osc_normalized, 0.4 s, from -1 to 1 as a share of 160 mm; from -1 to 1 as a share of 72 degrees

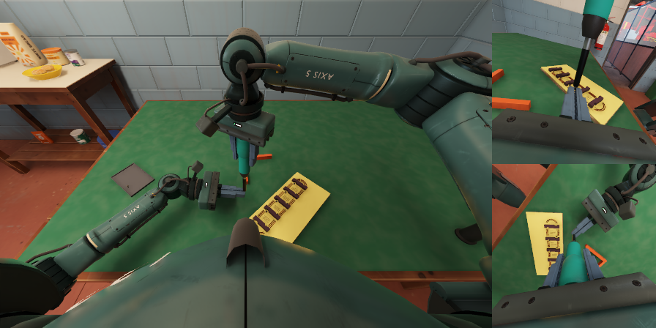R 386 3 235, 1 0 -100, 50 86 0, 35. L 384 14 78, 0 -99 -16, -100 0 0, 2. Base. Head 0 48. Camera 108 0 516, 67 0 -74, 0 -100 0

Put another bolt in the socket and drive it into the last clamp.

[-0.001, 0.001, -0.030, 0.001, -0.005, 0.000, 0.98, 0.000, 0.000, 0.000, 0.000, 0.000, 0.000, 0.93, 0.000, 0.000, 0.000, 0.000, 0.000]
